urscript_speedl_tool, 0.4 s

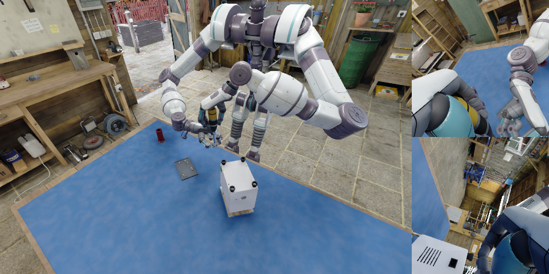R 15 643 706, 38 19 -90, 92 -12 36, 0, tips 25 50 133, 28 67 135, 9 56 78. L 7 503 710, 4 100 1, 99 -4 14, 27, tips 22 -32 153, 33 -78 155, 9 -81 154. Base. Camera 843, -3 64 77, 100 5 0

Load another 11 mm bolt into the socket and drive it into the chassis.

speedl(in_tool([0.000, 0.000, 0.000, 0.00, 0.00, 0.00]), a=5) # right
rq_move(254) # right
set_thumb([0.000, 0.000, 0.000]) # right
set_index([0.000, 0.000, 0.000]) # right
set_middle([0.000, 0.000, 0.000]) # right
speedl(in_tool([-0.002, -0.005, 0.013, 0.00, 0.00, 0.01]), a=5) # left
rq_move(231) # left
set_thumb([0.000, 0.000, 0.000]) # left
set_index([0.000, 0.000, 0.000]) # left
set_middle([0.000, 0.000, 0.000]) # left
set_base([0.000, 0.000, 0.000])
